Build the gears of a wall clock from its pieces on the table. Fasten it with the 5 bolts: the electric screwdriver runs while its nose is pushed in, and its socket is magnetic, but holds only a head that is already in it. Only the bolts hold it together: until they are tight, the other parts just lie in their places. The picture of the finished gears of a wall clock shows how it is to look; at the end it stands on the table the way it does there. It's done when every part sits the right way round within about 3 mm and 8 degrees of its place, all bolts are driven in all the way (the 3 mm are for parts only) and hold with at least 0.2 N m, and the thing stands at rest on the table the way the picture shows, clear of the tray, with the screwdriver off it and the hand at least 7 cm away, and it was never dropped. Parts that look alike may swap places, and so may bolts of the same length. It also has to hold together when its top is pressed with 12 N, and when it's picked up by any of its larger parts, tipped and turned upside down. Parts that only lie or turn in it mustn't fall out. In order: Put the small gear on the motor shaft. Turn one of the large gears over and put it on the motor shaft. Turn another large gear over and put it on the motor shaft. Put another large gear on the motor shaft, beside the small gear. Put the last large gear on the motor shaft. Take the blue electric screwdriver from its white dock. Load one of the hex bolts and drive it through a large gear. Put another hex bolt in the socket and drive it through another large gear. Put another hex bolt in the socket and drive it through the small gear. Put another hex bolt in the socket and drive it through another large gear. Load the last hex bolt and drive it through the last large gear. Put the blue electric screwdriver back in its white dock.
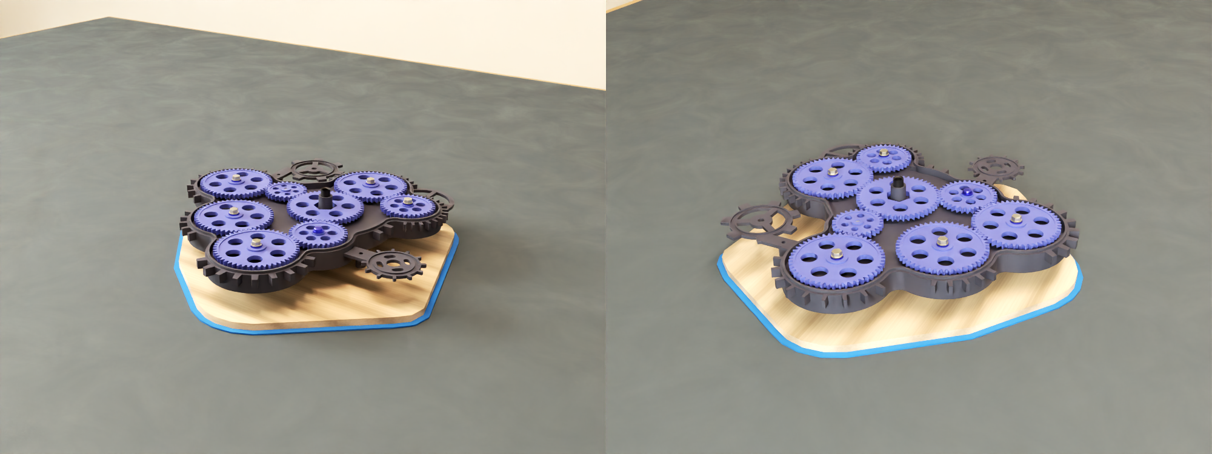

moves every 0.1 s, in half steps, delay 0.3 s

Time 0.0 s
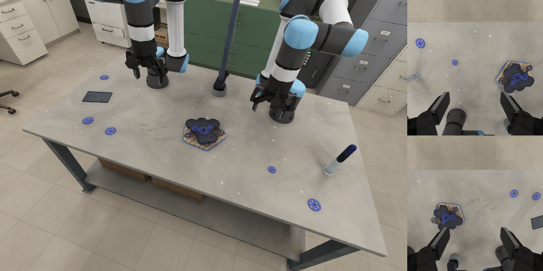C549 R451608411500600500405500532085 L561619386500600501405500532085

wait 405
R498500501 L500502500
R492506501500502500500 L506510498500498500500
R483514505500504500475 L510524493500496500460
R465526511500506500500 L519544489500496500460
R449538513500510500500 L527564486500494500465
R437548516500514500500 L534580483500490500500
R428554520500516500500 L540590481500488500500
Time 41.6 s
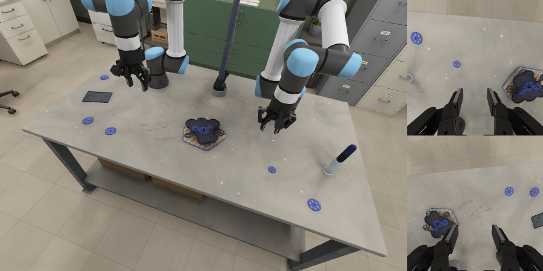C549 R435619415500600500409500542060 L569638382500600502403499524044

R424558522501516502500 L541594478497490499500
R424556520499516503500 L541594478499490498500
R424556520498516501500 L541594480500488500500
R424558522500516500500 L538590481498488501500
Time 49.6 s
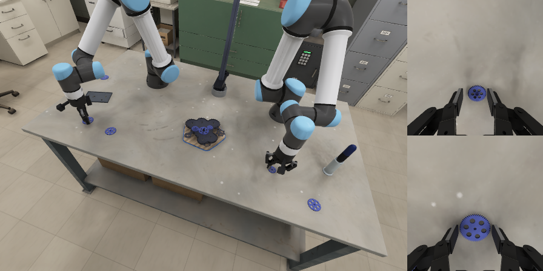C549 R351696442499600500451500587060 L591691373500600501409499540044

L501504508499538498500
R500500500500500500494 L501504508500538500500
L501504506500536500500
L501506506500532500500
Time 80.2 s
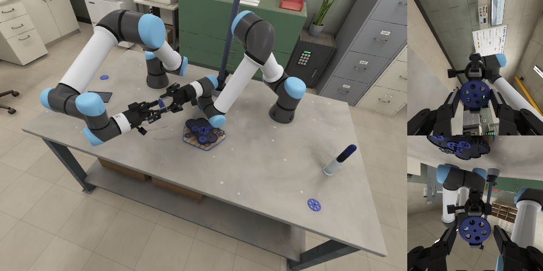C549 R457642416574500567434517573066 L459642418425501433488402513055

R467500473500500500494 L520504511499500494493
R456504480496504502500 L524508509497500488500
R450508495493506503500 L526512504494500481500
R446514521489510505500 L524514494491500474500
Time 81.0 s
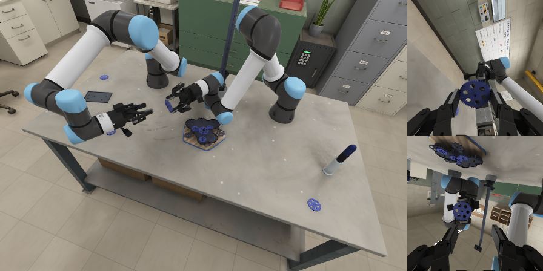C549 R441645416579508560439521577060 L468645419426512433467408520055

R443524575480518520500 L521520484491504465500
R442524573482518519500 L521520482494504466500
R443524575483518521500 L523520483494504466500
R445522574484516522500 L523520483494506466500
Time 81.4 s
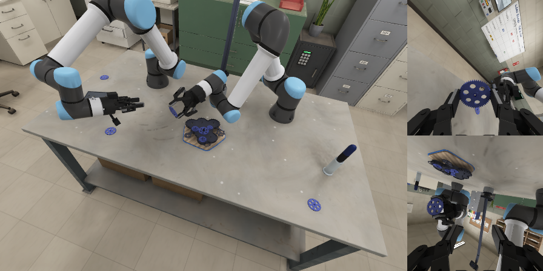C549 R428650432585524547448526581060 L473650415430526433445421527055

R442522573486516523500 L523522482496506465500
R440524572487518525500 L523522483496508465500
R441524569489518524500 L525520483496508465500
R434524564490518526500 L524520481497510464500
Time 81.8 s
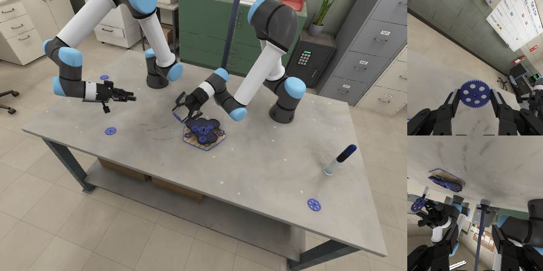C549 R415656449586541530456529585060 L478655411436540435428439533055

R426524556492518527500 L523522483498510466500
R419524550492520527500 L525522483499510468500
R415526545495520528500 L525520483499512468500
R413524546497518528500 L525522483501514467500
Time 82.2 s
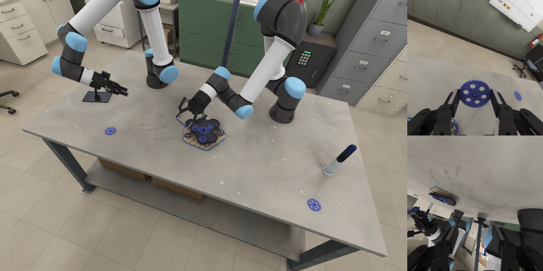C549 R403661461582556515464529589060 L483659408442553438419458540055

R415522550499518527500 L525522483501514467500
R419522555500518526500 L525522483501516467500
R421522560500518524500 L524522481504516468500
R425520568501518523500 L525522483506516469500
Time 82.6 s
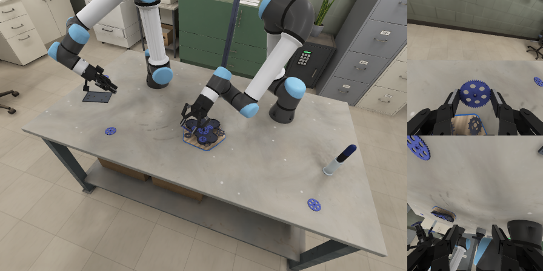C549 R384666472571571500473526593060 L488664404451566443415479549055

R427520573504518524500 L527522482506518469500
R433520577504520524500 L527522482507520471500
R436520580506520524500 L526522480507518471500
R443520584508518523500 L527522482508520473500
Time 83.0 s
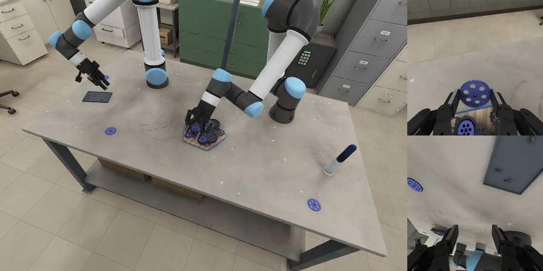C549 R368671486557582491483522596060 L494669400461578450420497559055

R450520587508520523500 L527522482510520474500
R458518588510520522500 L527520482511522476500
R460514589510520524500 L528520479511522476500
R467512590512522523500 L526518480514522477500
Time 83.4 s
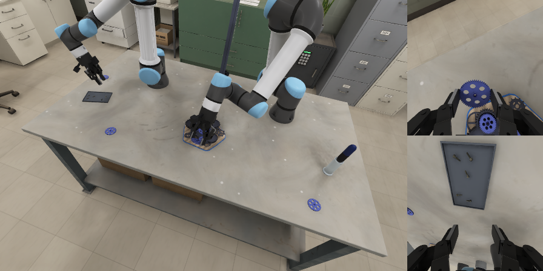C549 R354677507539591486497517599060 L501675395473589462433511573055

R474508592514522522500 L527516482516522478500
R475506589516522521500 L527514482515524480500
R476506585516524521500 L527518482515524480500
R472516577515524520500 L529524481518522481500
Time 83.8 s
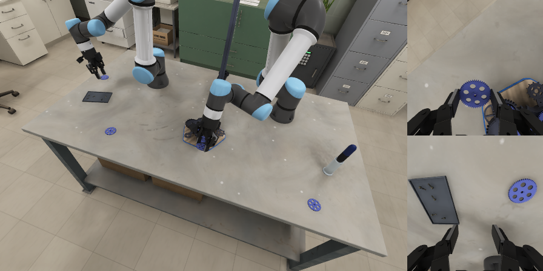C549 R347679525523596487510511599060 L506679391482595474447513583055

R467528571514522518500 L528530479519524483500
R471538554513516514500 L524534481517522488500
R475540539511512510500 L520538487515518489500
R484532522508508508500 L515538489511512491500
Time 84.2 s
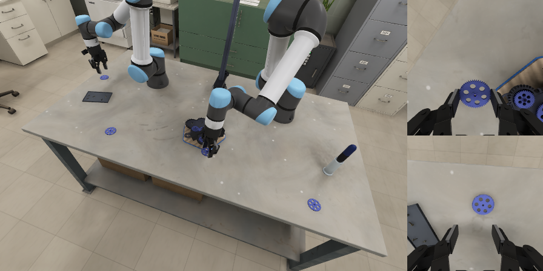C549 R342682543507600494527504596060 L512683387493599489464508593055

R491520508 L508534494507508495500
R496510502 L505526496
L502516499
L500508500
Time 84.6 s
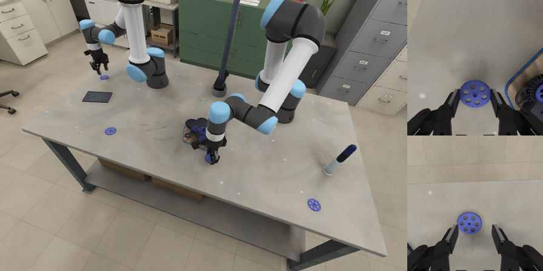C549 R338690550500600500535500594060 L516692384499600500477500597055

R498500501
hold
hold
hold
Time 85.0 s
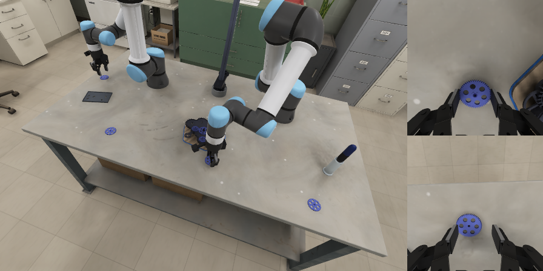C549 R337690550500600500535500594060 L517695384500600500478500597055

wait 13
R501502497
R502504495500498500500 L500502500
R502508490 L500504500
R503512488500496500500 L500506500
R503516488500496500500 L500508500
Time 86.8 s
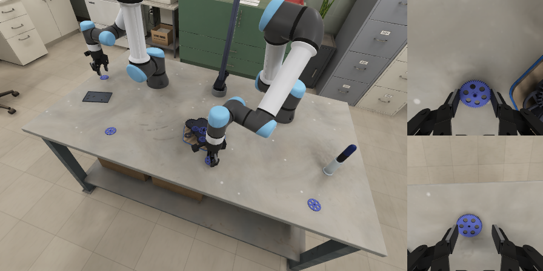C549 R337691550500600500534500594060 L517695384500600500477500597055

R503520488500496500500 L500508500
R502520490 L501506502
R502514495500498500500 L500504500
R501508497 L500502500
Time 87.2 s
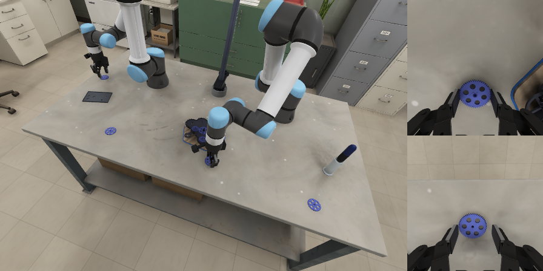C549 R338694547500600500531500595060 L517696384500600500478500597055

R500506500 L500502500
L502502499500500500514
L500502500500500500505
hold
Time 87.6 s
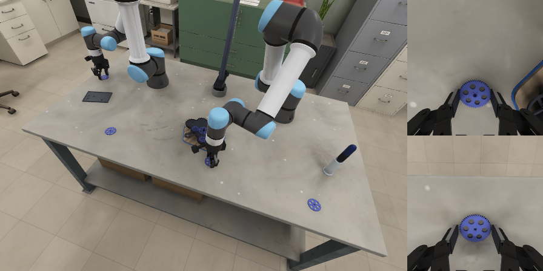C549 R338697546500600500530500595060 L517697384500600500477500597055

L500500500
R500500500500500500497 L500500500
L500496500
R500500500500500500497 L500494500
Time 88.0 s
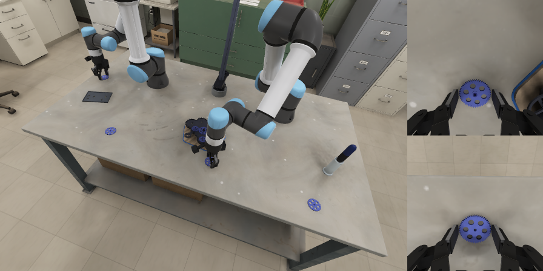C549 R338697546500600500530500595060 L517697384500600500477500597060

hold
hold
hold
hold
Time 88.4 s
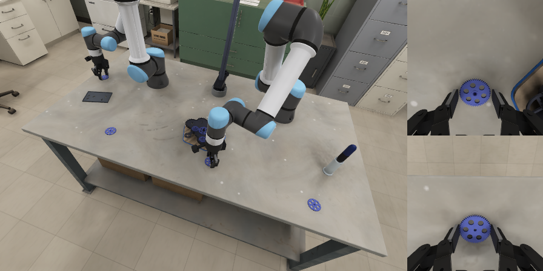C549 R338697546500600500530500595055 L517696384500600500478500597060

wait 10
L500500500500504500500
L500500500500508500500
L500500500500514500500
L500500500500518500500
L500500500500524500500
L500500500500528500500
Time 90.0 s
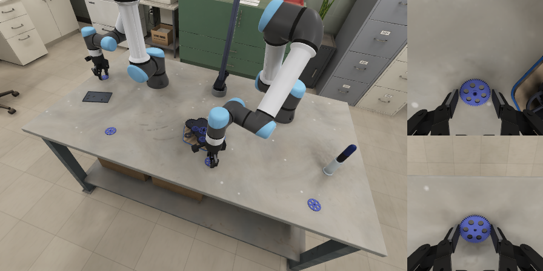C549 R338697546500600500530500595055 L517696384500600500482500598060

L500500500500524500500
L500500500499520498500
L500502500499516498500
L500502500500510500500
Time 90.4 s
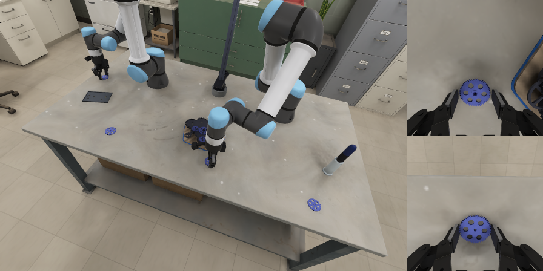C549 R338697546500600500530500595055 L517696384499600500502500600060

L500502500
L500502500500502500500
hold
L500500500500500500497
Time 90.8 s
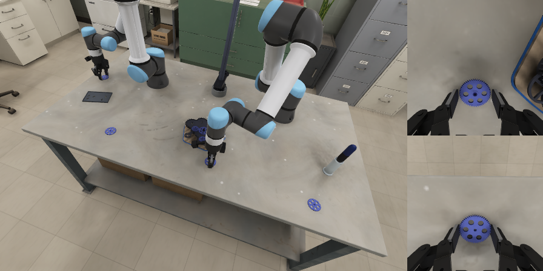C549 R338697546500600500530500595055 L517697384500600500511500599060

hold
L500500500500500500496
hold
hold
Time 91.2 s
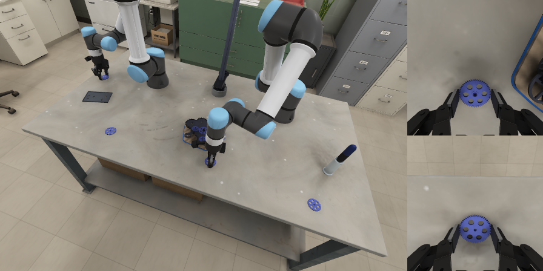C549 R338697546500600500530500595055 L517697384500600500511500599057

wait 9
L500498500
L500494500
L500484504500504500493
L501472513500512500500
L503462527500524500500
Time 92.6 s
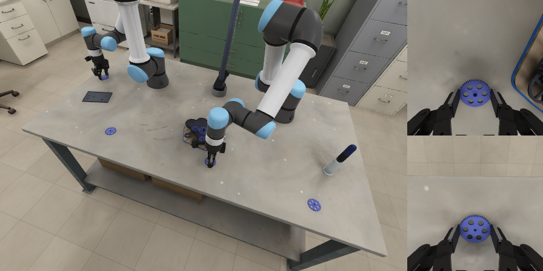C549 R338697546500600500530500595055 L517697384500600500511500599055

L503452542500538500500
L505450557500550500500
L504454566500560500500
L504466570501564497500
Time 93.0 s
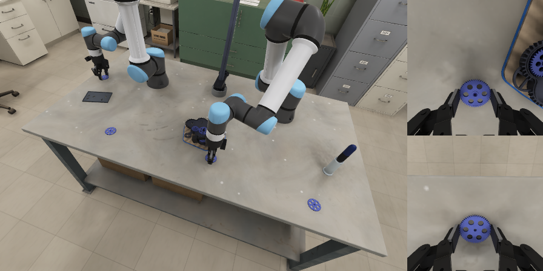C549 R338697546500600500530500595055 L517690388500600500525500597055

L503476573501566497500
L506486574502568499500
L507494571500566500500
L505498572500566500500
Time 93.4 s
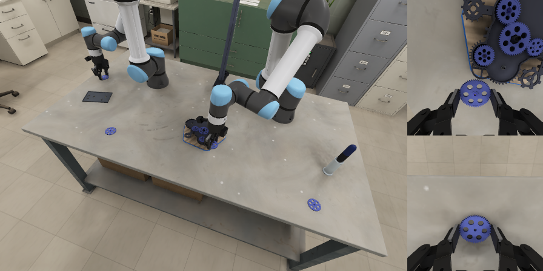C549 R338697546500600500530500595055 L518681403500600500566500575055

L506500574502566499500
L506500574502568499500
L506500574500568500500
L504502570500564500500
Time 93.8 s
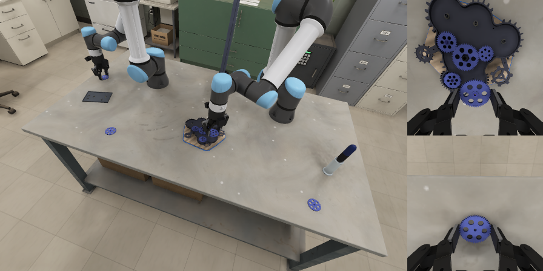C549 R338697546500600500530500595055 L519679419500600500594500533055

L505508563500556500500
L504512550502544499500
L504516533502530499500
L502516519500518500500
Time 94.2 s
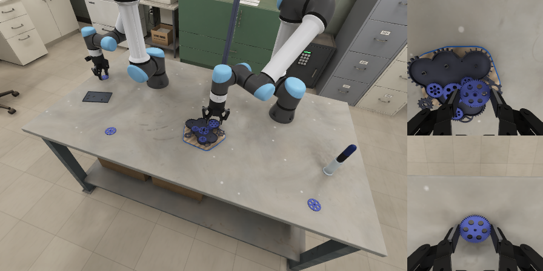C549 R338697546500600500530500595055 L520679433500600500599500488055

L501516508500508500500
L501510502
L500504500
hold
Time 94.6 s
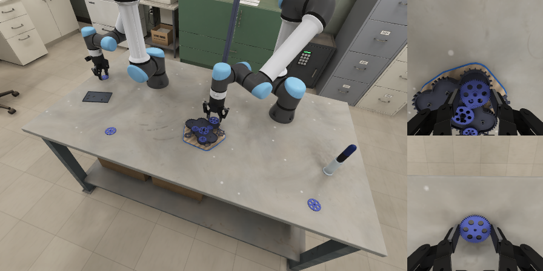C549 R338697546500600500530500595055 L521683442500600500593500463055

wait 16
L500502500
L500504500
L500508500
L500510500
